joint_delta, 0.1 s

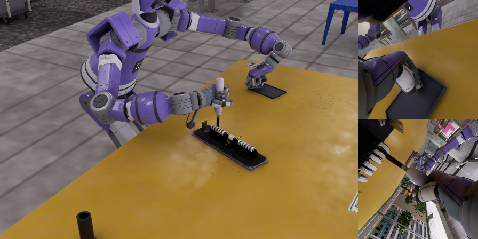R joints 70 52 -30 95 -48 48 21, 612 -160 166, 86 50 -7, -50 86 -5, 0, tips 35 65 102, 20 40 65, 6 39 65, -10 37 59. L joints 103 48 -75 67 114 -101 -115, 494 273 -1, -4 -5 -100, 69 72 -6, 0, tips 18 -41 106, 19 -54 107, 6 -45 63, -10 -43 56. Torso joints 297. Base. Camera 1275 -1522 905, -49 73 -48, 84 54 -3

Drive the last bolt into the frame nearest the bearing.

R502501498501499498506500t500501500i501506493m500508494r499507495 L499499499499497503499500t500496498i501503498m500500500r500500500 B500500500
